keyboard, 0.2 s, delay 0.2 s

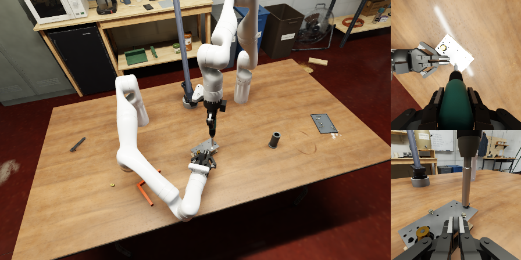R 11 855 570, 28 18 94, 96 0 -28, 6. L 39 663 612, 0 100 0, 25 0 97, 36. Camera 923, -4 76 65, 100 5 0

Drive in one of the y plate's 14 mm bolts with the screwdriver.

R> z2 L> f1 x36
